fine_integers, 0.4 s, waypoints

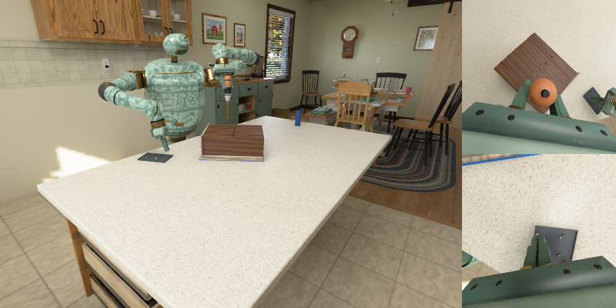R 575 -142 806, 1 21 -98, 96 -26 -5, 2. L 522 211 1093, 50 6 -86, 13 -99 0, 35. Base. Camera 1854 -268 1240, -88 33 -35, 35 94 0
57453,-14176,80568,-23677,-17982,-2030,197,52153,21092,109263,-29960,-1940,-8141,3499,0,0,0

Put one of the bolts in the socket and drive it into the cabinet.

52984,-6112,83568,-18244,-16256,-6933,382,51478,10674,108263,-30754,6440,-8412,0,6,-25,-8
